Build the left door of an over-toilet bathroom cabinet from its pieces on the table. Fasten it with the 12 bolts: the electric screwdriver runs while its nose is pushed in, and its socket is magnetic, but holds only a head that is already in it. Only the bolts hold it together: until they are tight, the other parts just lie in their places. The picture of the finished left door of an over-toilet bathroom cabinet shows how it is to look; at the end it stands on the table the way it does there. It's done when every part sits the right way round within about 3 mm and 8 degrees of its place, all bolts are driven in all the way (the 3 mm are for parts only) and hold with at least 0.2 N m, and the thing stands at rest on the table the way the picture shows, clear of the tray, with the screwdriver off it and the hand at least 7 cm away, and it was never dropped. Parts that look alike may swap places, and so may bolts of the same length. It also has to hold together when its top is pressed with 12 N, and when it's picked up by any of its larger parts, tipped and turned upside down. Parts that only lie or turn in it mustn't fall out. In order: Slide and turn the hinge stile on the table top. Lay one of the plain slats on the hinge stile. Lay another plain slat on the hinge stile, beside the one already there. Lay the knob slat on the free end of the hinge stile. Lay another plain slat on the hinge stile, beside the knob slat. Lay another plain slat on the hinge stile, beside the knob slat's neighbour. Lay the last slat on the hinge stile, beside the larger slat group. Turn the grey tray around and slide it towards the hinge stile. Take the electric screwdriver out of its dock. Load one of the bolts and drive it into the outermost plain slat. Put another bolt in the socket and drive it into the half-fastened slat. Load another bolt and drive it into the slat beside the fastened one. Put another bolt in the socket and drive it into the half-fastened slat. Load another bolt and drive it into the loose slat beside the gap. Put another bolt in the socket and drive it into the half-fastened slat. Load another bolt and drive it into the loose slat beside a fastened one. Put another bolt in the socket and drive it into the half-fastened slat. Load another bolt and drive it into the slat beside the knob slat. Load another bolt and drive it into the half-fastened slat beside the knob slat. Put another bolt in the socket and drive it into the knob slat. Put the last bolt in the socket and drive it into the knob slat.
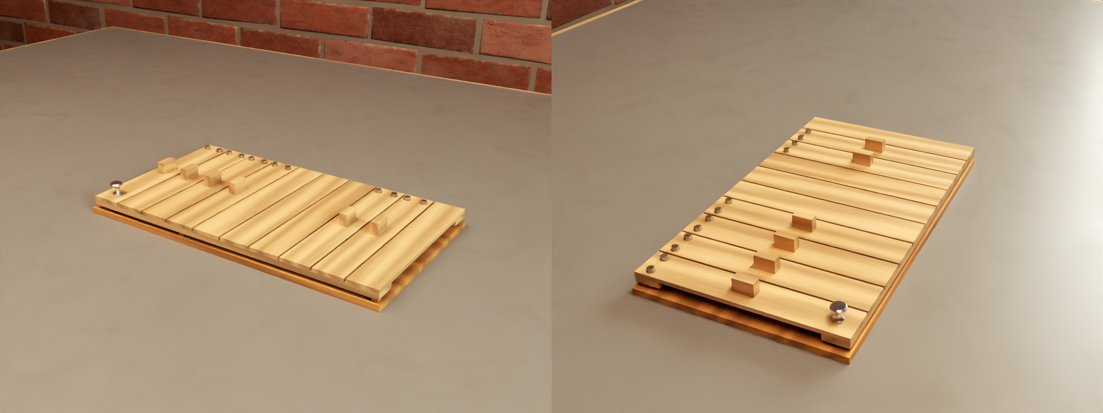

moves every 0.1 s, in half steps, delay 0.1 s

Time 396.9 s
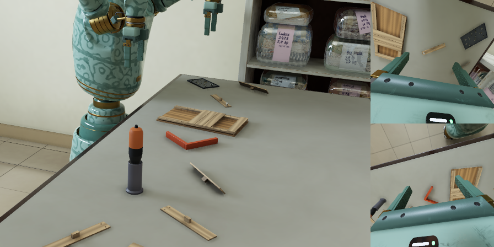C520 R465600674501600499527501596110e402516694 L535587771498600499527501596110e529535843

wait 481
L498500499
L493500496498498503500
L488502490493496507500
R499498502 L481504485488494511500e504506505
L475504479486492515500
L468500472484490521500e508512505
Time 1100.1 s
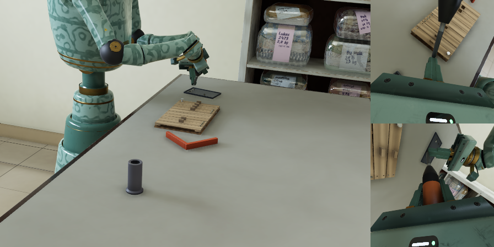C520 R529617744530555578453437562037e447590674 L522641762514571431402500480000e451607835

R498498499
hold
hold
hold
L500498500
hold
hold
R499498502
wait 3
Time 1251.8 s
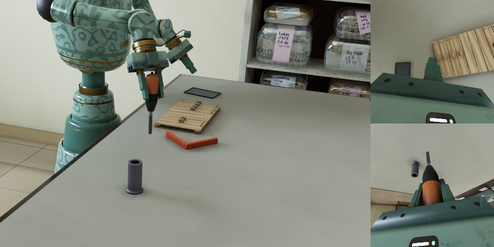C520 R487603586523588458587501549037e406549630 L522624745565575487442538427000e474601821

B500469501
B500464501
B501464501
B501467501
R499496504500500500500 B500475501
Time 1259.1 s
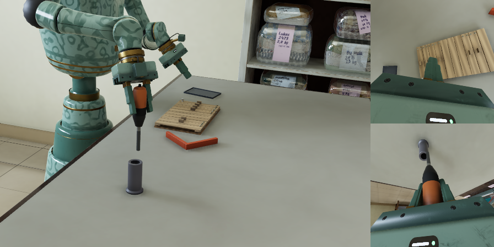C520 R481605554523588459587501550037e404551609 L517624724565575487443538427000e468601800

R495526471
R497536486
R498542496
R498546499
R499546502
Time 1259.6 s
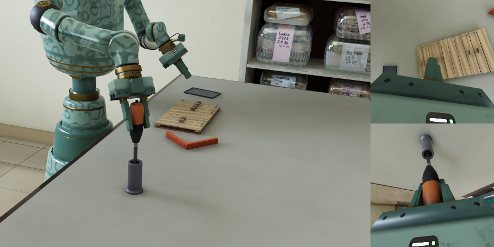C520 R480616549523588459587501550037e408556611 L517624724565575488443538427000e468601800

R497546505
R497540505
R498532506
R499518504
hold
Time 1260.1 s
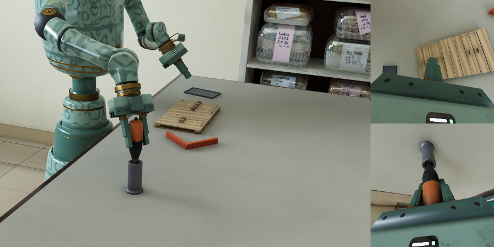C520 R480626550523588459587501550037e409560612 L517624724565575488443538427000e468601800

hold
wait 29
R499500502
R499506502
R499508502
R499506502
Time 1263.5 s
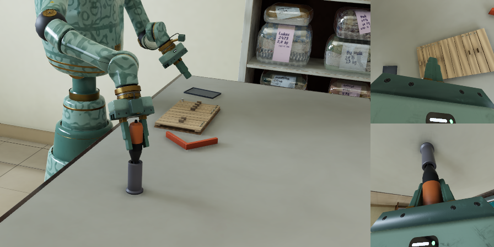C520 R480627550523588459587501550037e410561613 L517624724565575488443538427000e468601800

R497504501
R497506501
R499506502
R499506502
R499508502502500501500
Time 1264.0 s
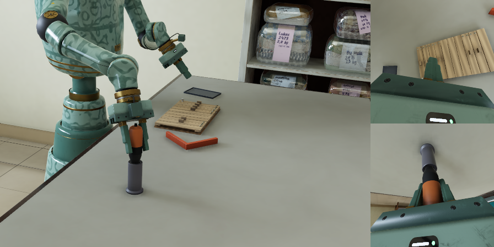C520 R480629550523588458587501550037e410562613 L517624724565575488443538427000e468601800

R498510503
hold
R499498502500500500500
R499498502502500501500
hold
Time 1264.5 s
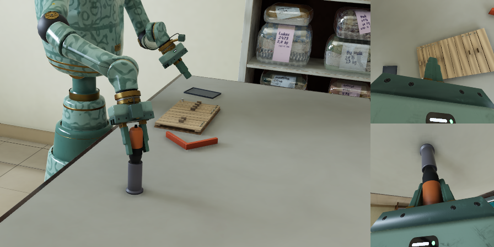C520 R480630550523588459587500550037e411562613 L517624724565575488443538427000e468601800

hold
hold
hold
R496498502500500500529 L499498502500500500524
R496500502
hold
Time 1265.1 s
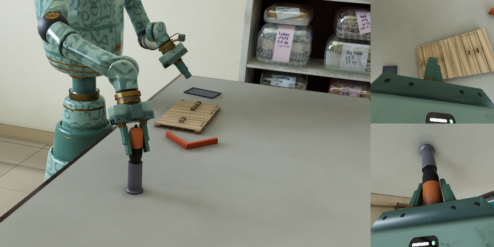C520 R480630550523588458587501550066e411562613 L517624724565575488443538427013e468601800

R501500503502500501500 L500500500
hold
hold
hold
R495498508
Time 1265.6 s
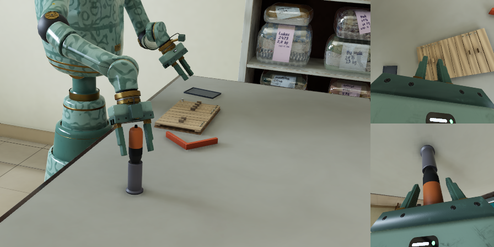C520 R480630550523588459587501550066e411562613 L517624724565575488443538427024e468601800

R487498520
R479498532
R474500543
R472500551
R471498552
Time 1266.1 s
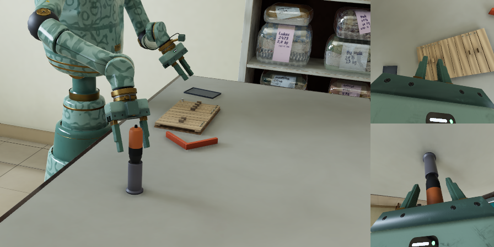C520 R476630557523588459587501550066e403560612 L517624724565575488443538427024e468601800

R473498545
R479498536
R486498525
hold
hold
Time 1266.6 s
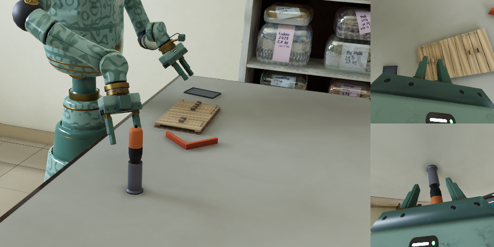C520 R470630567523588459587500550066e394553610 L517624724565575488443538427024e468601800

hold
hold
hold
hold
hold
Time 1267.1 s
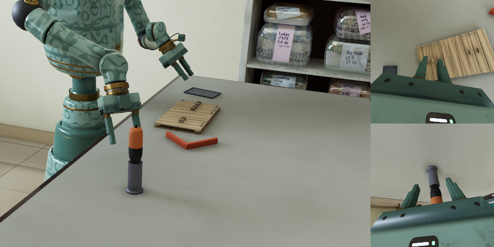C520 R470630568523588459587500550066e394553610 L517624724565575488443538427024e468601800

hold
hold
hold
hold
hold
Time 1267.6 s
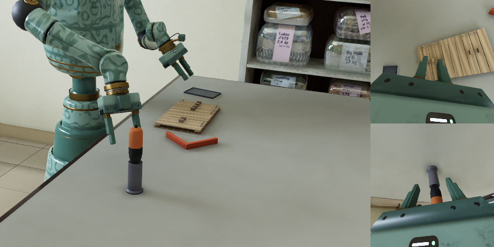C520 R470630568523588459587500550066e394553610 L517624724565575488443538427024e468601800

done
